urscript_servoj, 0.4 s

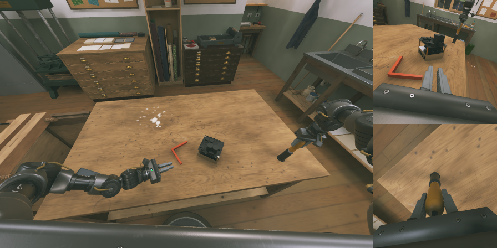R joints 82 47 -123 36 -60 27 100, 544 -639 174, 1 0 -100, 20 98 0, 34. L joints 41 45 -110 103 30 4 -137, 412 100 134, 45 -85 -26, -88 -47 -1, 11. Torso joints 870. Base. Camera 129 2 804, 66 2 -75, 3 -100 0
servoj([1.4347, 0.8177, -2.1471, 0.6283, -1.0448, 0.4648, 1.7469]) # right
rq_move(175) # right
servoj([0.7118, 0.7938, -1.9279, 1.7979, 0.5174, 0.0684, -2.3896]) # left
rq_move(230) # left
set_torso([0.870])
set_base([0.000, 0.000, 0.0000])

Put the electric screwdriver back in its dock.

servoj([1.4317, 0.8215, -2.1396, 0.6394, -1.0422, 0.4531, 1.7514]) # right
rq_move(255) # right
servoj([0.7109, 0.7940, -1.9279, 1.7981, 0.5184, 0.0692, -2.3898]) # left
set_base([0.000, 0.000, 0.0003])
